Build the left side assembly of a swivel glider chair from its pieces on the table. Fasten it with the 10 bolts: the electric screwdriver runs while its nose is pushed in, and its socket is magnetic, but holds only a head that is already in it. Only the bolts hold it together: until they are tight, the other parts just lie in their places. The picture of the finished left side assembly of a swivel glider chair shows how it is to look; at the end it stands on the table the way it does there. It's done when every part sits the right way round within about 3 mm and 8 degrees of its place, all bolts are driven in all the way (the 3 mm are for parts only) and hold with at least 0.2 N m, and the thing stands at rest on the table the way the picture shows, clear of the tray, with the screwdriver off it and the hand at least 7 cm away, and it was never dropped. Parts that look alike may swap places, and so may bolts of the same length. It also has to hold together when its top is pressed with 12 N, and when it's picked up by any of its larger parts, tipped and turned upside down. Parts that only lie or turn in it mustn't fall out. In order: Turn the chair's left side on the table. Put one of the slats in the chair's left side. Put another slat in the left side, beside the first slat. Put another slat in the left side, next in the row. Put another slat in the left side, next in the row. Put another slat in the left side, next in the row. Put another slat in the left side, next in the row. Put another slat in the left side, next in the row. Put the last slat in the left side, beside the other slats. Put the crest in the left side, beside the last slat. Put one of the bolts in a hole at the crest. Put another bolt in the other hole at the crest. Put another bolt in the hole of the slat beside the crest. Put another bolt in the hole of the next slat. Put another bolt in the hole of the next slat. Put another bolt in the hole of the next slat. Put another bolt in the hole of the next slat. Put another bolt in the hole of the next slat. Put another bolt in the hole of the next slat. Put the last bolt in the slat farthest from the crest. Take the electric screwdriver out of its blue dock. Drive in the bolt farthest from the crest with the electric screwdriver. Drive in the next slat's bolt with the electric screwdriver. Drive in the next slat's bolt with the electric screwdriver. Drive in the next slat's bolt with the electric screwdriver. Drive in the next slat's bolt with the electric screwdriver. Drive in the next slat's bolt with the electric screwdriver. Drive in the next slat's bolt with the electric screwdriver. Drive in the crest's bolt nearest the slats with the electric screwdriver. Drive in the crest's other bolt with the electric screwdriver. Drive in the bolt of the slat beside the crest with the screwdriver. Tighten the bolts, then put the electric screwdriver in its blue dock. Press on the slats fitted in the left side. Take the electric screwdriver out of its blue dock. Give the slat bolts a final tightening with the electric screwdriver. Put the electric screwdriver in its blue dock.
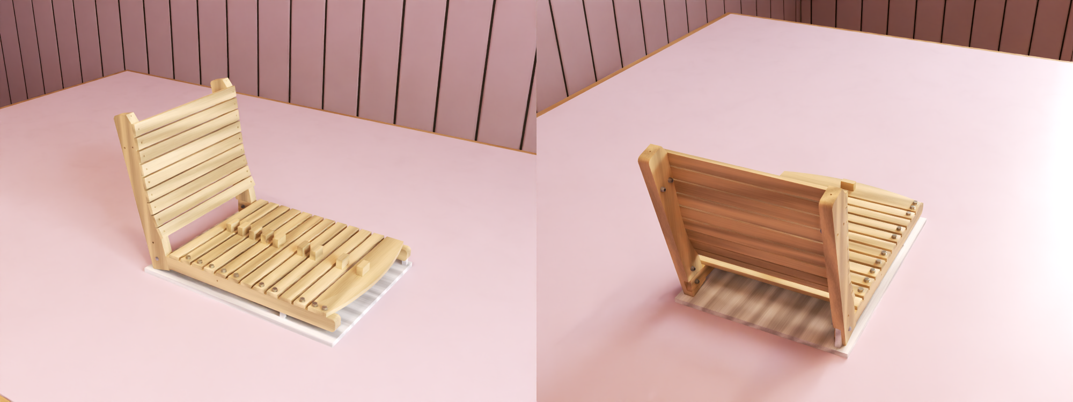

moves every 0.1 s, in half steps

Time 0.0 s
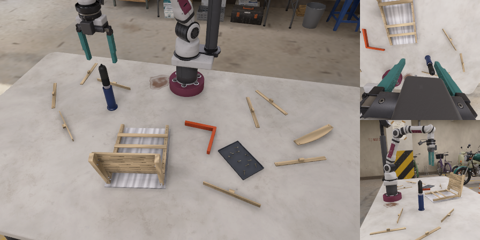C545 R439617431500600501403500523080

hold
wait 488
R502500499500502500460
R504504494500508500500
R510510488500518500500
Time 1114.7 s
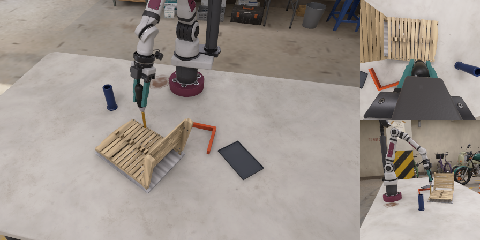C545 R467654417482596480424499565031

hold
hold
R500506500
R500508500
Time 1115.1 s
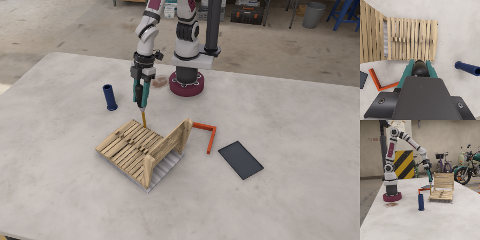C545 R467654417482596480424499565031

hold
hold
hold
hold
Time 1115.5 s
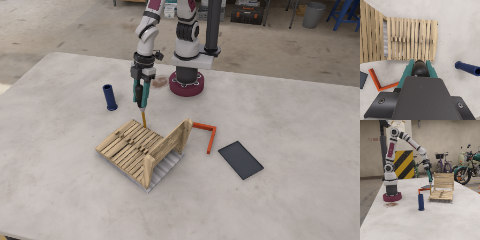C545 R467654418482596480424499565031

hold
R499506498
R495500493
R491496487501500497500
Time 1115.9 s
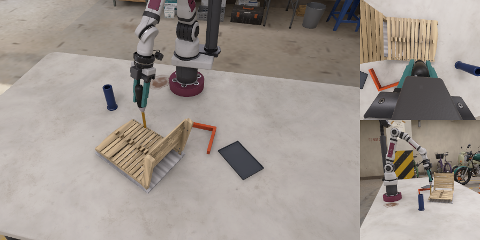C545 R467654417483597481424499565031

R482498477508500493500
R474504467512500487500
R470506462517500483500
R470510462521500481500
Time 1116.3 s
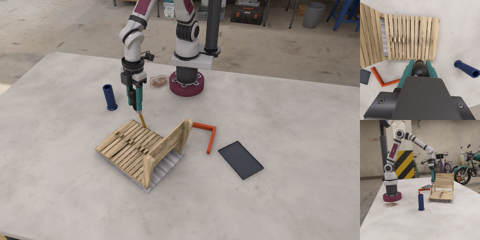C545 R462654412494600495424499565031

R476512471519500482500
R484512480515500483500
R491504488509500490500
R496498495
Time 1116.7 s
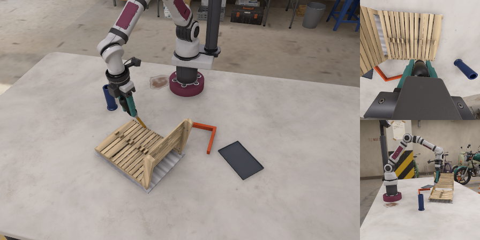C545 R459656408506599509424499565031

R499490496
R499482498
R504478500495500504500
R510478505490500508500
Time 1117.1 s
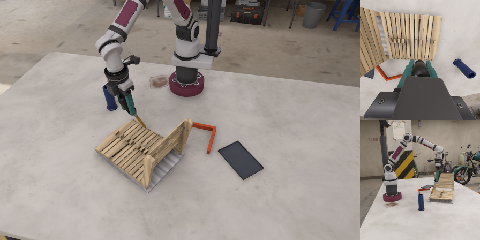C545 R459653408505600507424499565031

R521480509483500513500
R529482514479500517500
R535486519474500523500
R536492521474500523500
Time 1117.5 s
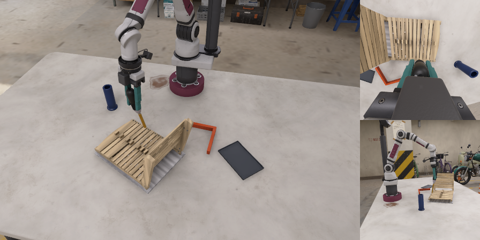C545 R464650410492599492424499565031

R531500518479500517500
R520506514485500512500
R512506508491500505500
hold
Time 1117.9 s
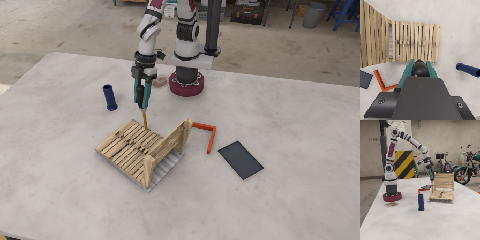C545 R469651413482596480424499565031

hold
hold
hold
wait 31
R501500502
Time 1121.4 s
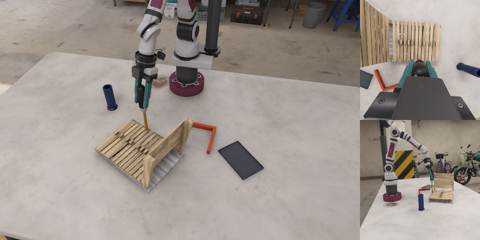C545 R469651413482596480424500565031

R505500509
R508500510
R505500507
R501504504
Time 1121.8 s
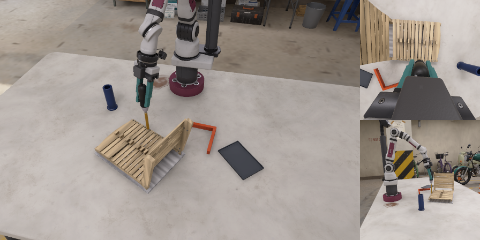C545 R470652415482596479424500565031

R501508502
R500510500
R500510500
R500512500
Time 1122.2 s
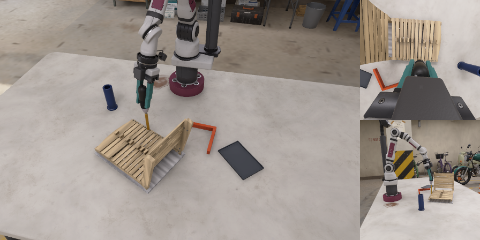C545 R470653415483596480424500565031

R500512500
hold
hold
hold
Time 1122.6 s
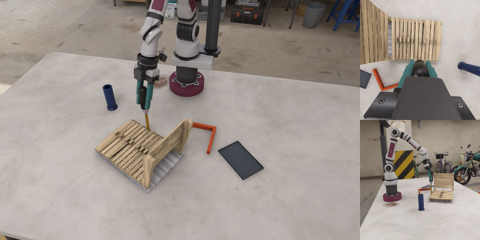C545 R470654415483596480424500565031

hold
R500506500
R500508500
hold
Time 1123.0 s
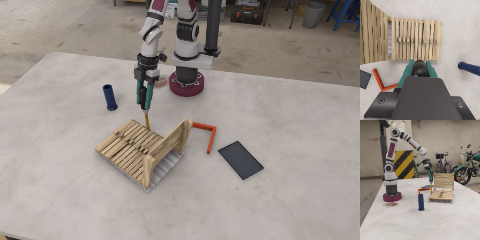C545 R470654415482596480424500565031

hold
hold
hold
hold
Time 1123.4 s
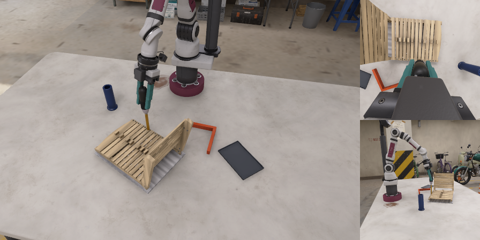C545 R470654415482596480424500565031

hold
hold
hold
R497504497
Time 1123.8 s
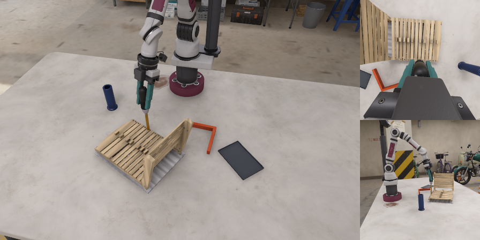C545 R470654415482596480424500565031

R493498492502500499500
R483498483507500495500
R475502473513500489500
R468510467518500485500
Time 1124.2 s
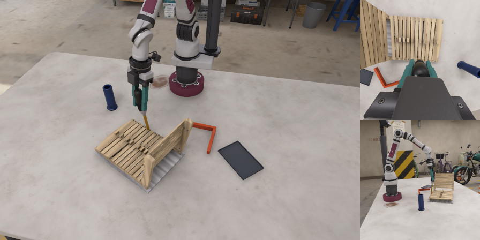C545 R467654411491599490424500565031

R469512463521500483500
R473514468521500483500
R480514476516500485500
R486510486511502489500
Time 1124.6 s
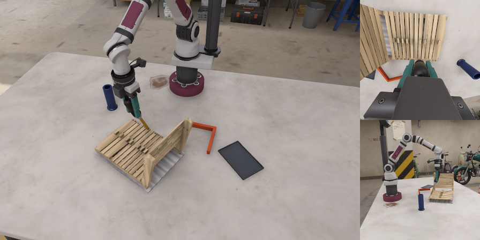C545 R462656406505600508424499565031

R493504492
R496494495499500498500
R497486497496498501500
R499480498497500503500
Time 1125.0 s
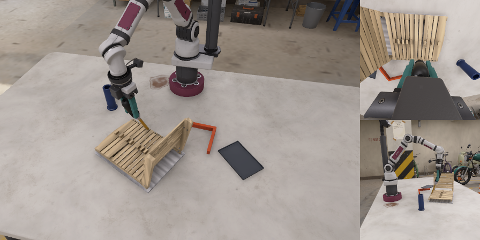C545 R462655405506600508424500565031

R506480500495500504500
R515482501492500507500
R525482503485500512500
R533482507482500515500
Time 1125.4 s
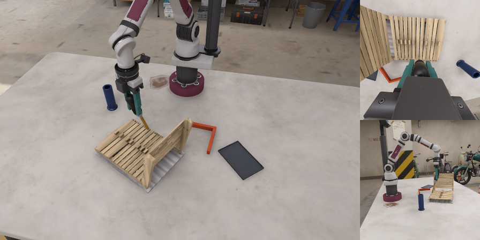C545 R465651405499600500424499565031

R540484508479500517500
R543490507479500517500
R542496508479500517500
R533500509482500515500
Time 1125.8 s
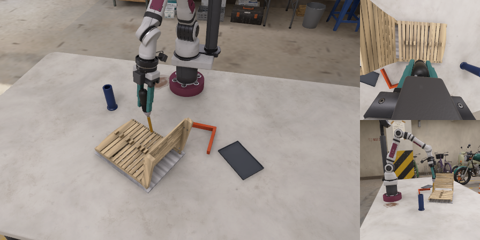C545 R473650407485598484424499565031

R522504507489500511500
R514506503495500504500
R507504502498500501500
hold
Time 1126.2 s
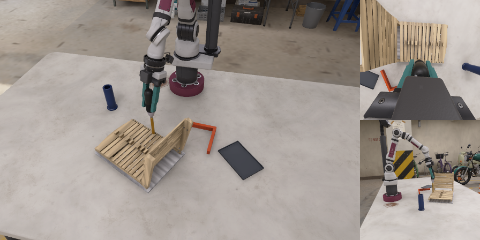C545 R476651408482596480424499565031

hold
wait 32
R501498502
R505500507
R509500512
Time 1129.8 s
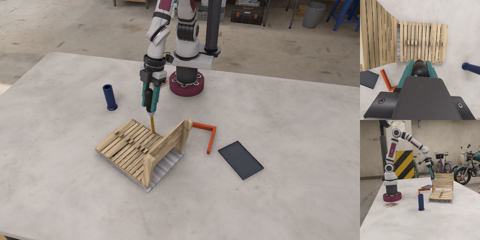C545 R476651408482596480424499565031

R508500510
R504502505
R501506502500500500500
R500508500
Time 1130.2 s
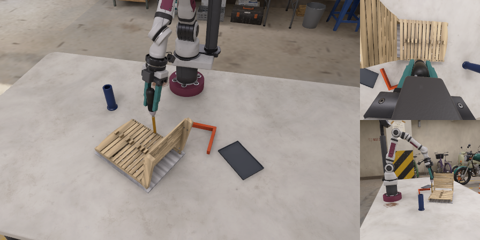C545 R477652409482596480424499565031

R500508500
R500510500
R500512500
hold
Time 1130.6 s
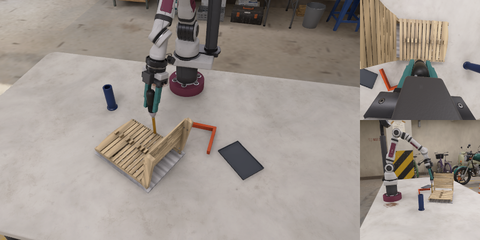C545 R477653409482596480424499565031

hold
hold
R500506500
hold
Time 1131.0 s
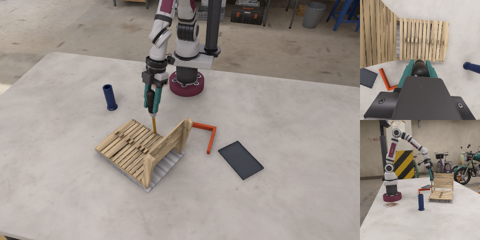C545 R477654409482596480424499565031

R500506500
R500506500
hold
R500508500
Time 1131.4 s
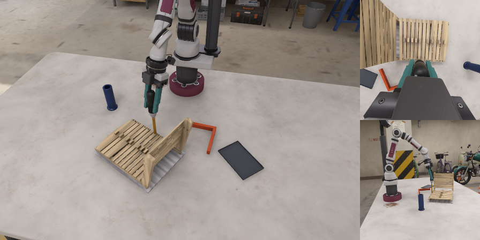C545 R477654409482596480424499565031

hold
hold
hold
hold
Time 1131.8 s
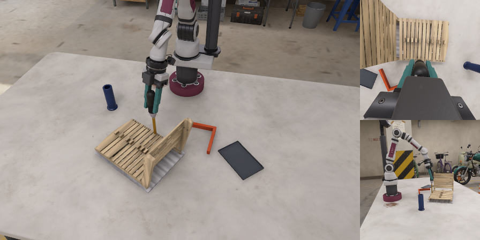C545 R477654409482596480424499565031

hold
R497504499
R493500494
R488496485503500497500
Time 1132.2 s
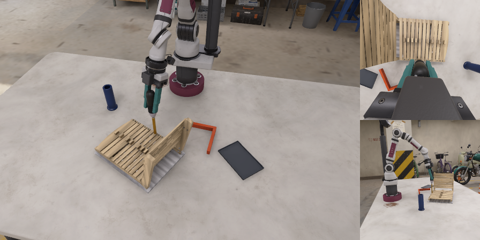C545 R477654409483597481424499565031

R477498474510500492500
R468504467514500486500
R467508464520500484500
R469510465521500481500
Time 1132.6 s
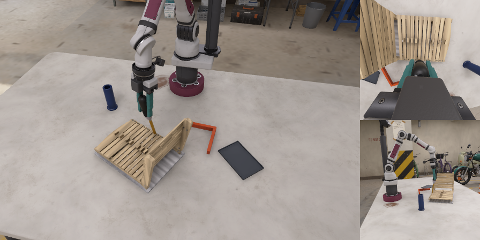C545 R472654404495600496424499565031

R479512474519502482500
R486510482514502486500
R495504491508500493500
R499496496
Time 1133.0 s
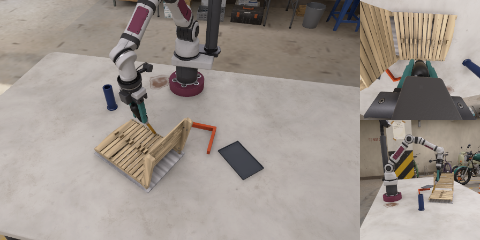C545 R469656400506599509424499565031

R499486498
R500480500498500501500
R505478502493500505500
R514480508488500509500
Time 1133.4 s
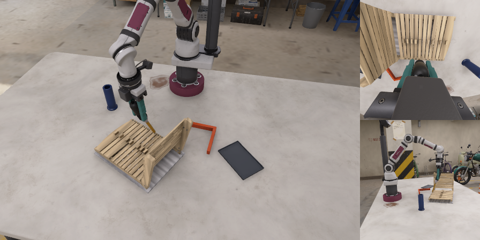C545 R469653400505600506424500565031

R524480512482500515500
R530484516478500521500
R534488517474500523500
R535494519476500520500
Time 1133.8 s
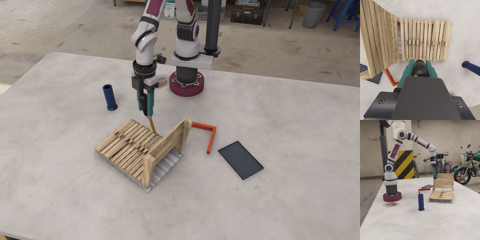C545 R475650403490599491424499565031

R530502516480500516500
R520506512487500509500
R510504505
hold
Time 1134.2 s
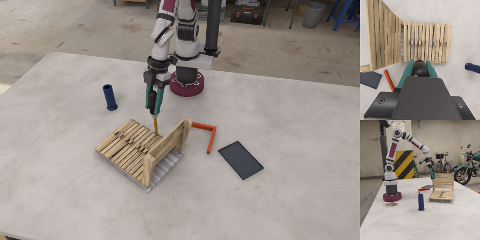C545 R479651405482596480424500565031

hold
hold
hold
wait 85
R502500506
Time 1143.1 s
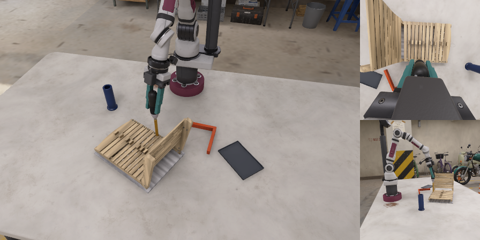C545 R479651405483596480424500565031

R506500510
R506500510
hold
R501504502
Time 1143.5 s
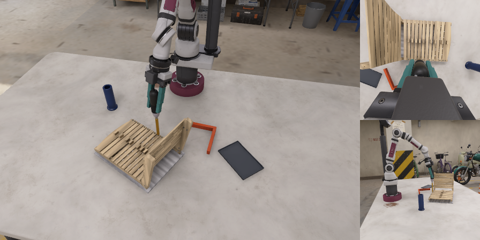C545 R480651407483596480424500565031

R500508500
R500510500
R500512500
R500512500
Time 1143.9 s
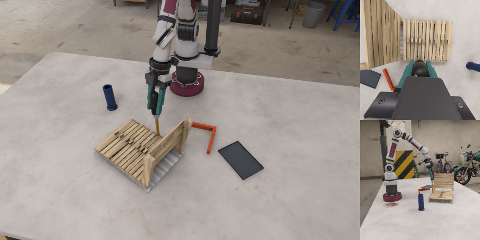C545 R480654407483596480424500565031

R500510500
hold
hold
hold
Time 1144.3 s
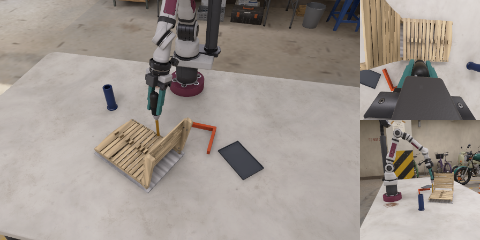C545 R480654407483596480424500565031

hold
hold
hold
hold
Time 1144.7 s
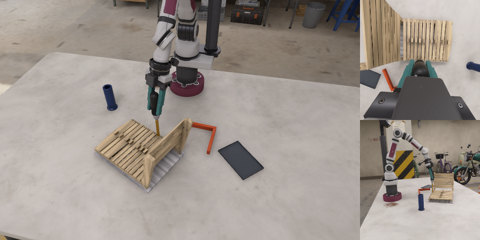C545 R480654407483596480424500565031

R501508502
hold
hold
R500506500500500500500
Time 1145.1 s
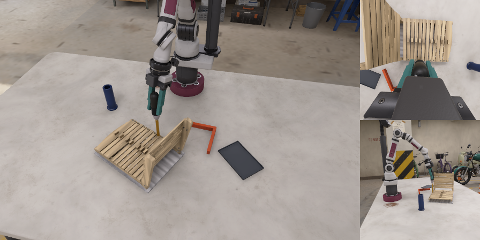C545 R480654407482596480424500565031

hold
hold
hold
R497502497
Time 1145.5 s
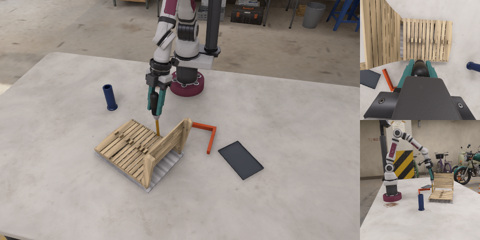C545 R480654407482596480424500565031

R492496490502500499500
R481498479509500495500
R473504470513500489500
R469508465518502485500
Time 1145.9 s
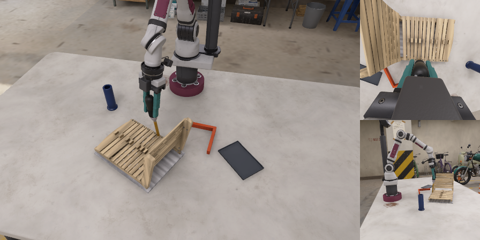C545 R477654403492599491424499565031

R469510463519502482500
R473512470519500482500
R481512477516500485500
R488508485511500489500
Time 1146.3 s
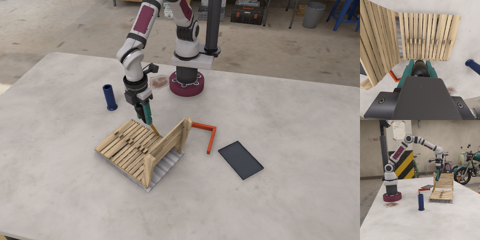C545 R473656398505600508424499565031

R495500493504500494500
R499492496
R499482498498500501500
R503478501495500504500
